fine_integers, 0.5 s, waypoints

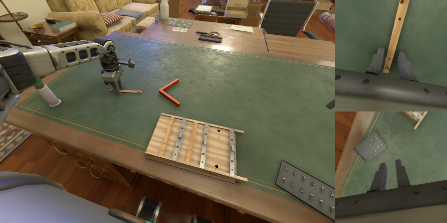R 390 -256 257, 1 0 -100, 70 71 0, 20. L 536 397 13, 1 0 -100, -98 -21 -1, 30. Base. Head 17 50. Camera 114 23 462, 61 19 -77, 29 -96 0
38972,-25637,25659,11951,28986,-8,1958,53647,39670,1274,-24394,19645,-105,2976,0,0,0,2978,8722

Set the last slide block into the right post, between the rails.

38973,-25636,25659,11949,28987,-9,2858,53651,39665,1370,-24399,19637,-106,0,-9,2,-2,2963,8722
